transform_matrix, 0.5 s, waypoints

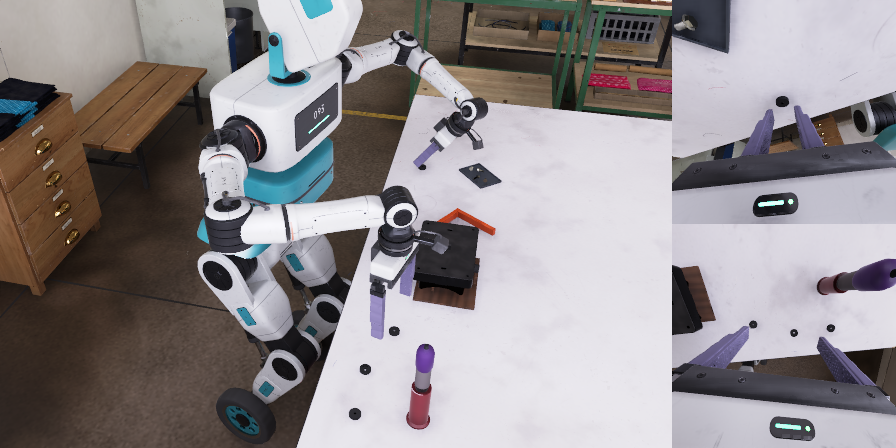R 491 -311 925, 1 0 -100, 0 -100 0, 128. L 247 462 793, -57 5 -82, -9 -100 0, 39. Base. Camera 853 -1211 1883, -38 70 -61, 88 48 0
right matrix: 1.000 0.001 0.007 0.491 0.001 -1.000 -0.003 -0.311 0.007 0.003 -1.000 0.925; gripper: 0.128
left matrix: 0.818 -0.095 -0.567 0.247 -0.079 -0.996 0.052 0.462 -0.569 0.002 -0.822 0.793; gripper: 0.039
base: 0.000 0.000 0.000

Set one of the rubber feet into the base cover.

left matrix: 0.818 -0.095 -0.567 0.247 -0.079 -0.996 0.052 0.462 -0.569 0.002 -0.822 0.778; gripper: 0.021
